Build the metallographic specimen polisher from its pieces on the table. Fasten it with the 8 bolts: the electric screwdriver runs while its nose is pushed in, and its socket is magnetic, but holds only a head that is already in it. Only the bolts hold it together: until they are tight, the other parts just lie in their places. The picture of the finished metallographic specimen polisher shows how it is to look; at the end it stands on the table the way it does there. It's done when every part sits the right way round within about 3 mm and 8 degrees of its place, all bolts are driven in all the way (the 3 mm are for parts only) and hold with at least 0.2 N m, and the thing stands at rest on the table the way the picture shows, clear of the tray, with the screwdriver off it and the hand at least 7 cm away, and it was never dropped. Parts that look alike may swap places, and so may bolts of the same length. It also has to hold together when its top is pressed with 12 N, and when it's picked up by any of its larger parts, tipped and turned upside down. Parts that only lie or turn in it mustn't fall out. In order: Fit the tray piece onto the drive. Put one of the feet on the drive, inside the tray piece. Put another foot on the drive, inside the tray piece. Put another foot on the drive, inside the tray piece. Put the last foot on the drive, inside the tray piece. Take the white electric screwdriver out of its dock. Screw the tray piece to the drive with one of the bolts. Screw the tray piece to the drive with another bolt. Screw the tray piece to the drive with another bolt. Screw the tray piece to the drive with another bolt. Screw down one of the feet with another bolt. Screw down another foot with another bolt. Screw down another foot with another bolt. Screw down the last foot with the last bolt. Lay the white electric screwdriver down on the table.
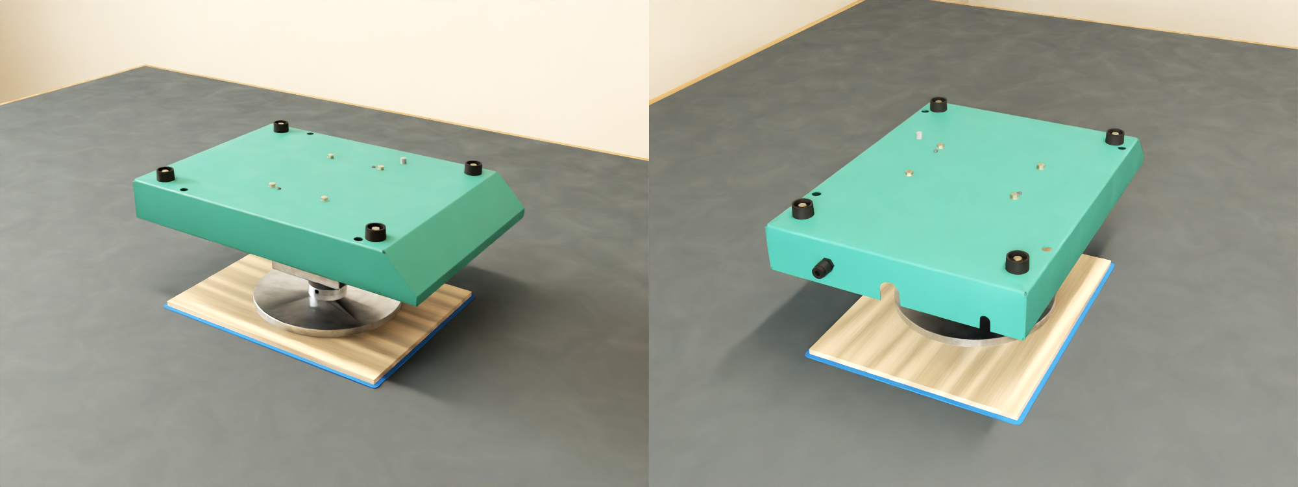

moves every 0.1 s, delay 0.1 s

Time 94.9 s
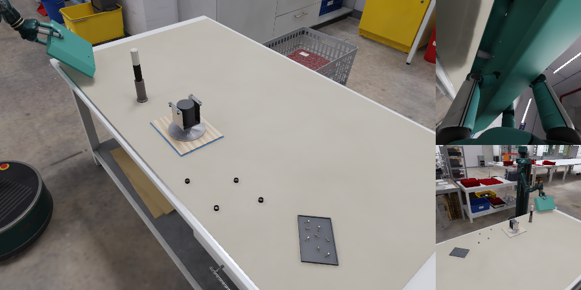C542 R327658603587540529538408512000t500491649i505503648m495503648e249651542

R500497500
hold
hold
hold
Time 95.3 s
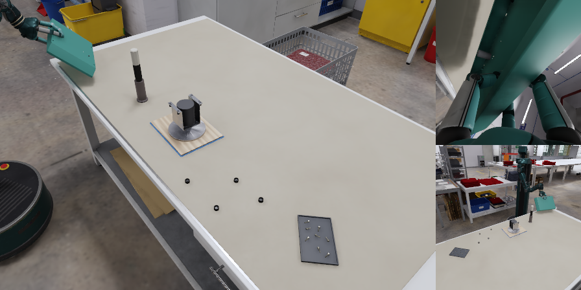C542 R327658604587541529539409512000t500491649i505503648m495503648e249650543

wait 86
R499497500
R500494502500499499500
R501490505
R502486508501498498500
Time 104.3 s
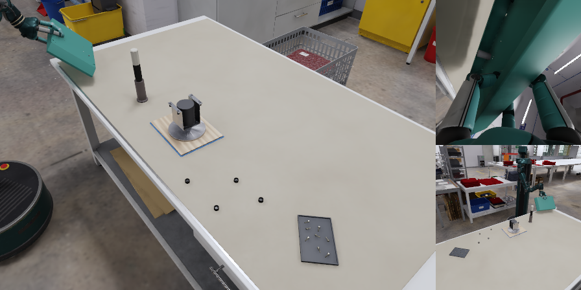C542 R327657604587541529539409513000t500491649i505503648m495503648e250650543

R501481510501497496500
R501476511501497495500
R499471511502498493500
R498467510503498492500
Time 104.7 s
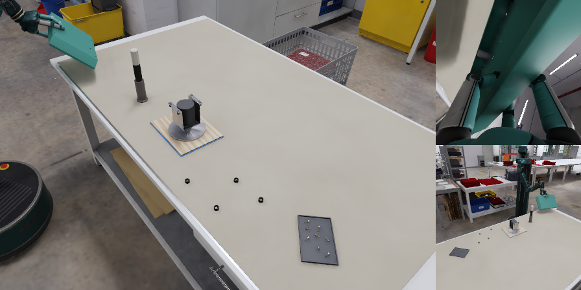C542 R328650608587538532535407514000t500491649i505503648m495503648e252647547

R496465509503497491500
R495462507504498490500
R493461504505499490500
R490459501505499489500
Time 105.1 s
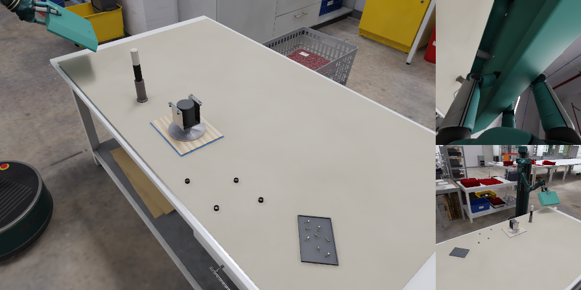C542 R327635613589526536524403511000t500491649i505503648m495503648e252645551

R490461498505499489500
R490466497504500490500
R491471496504501492500
R491474496504501493500
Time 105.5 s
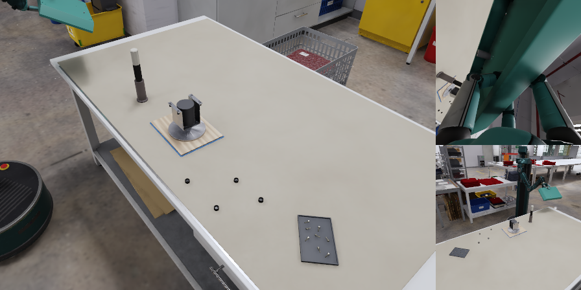C542 R323619613591511539510401505000t500491649i505503648m495503648e250644553

R492479496504500494500
R494483497503500495500
R496487497502501496500
R497490498502501497500
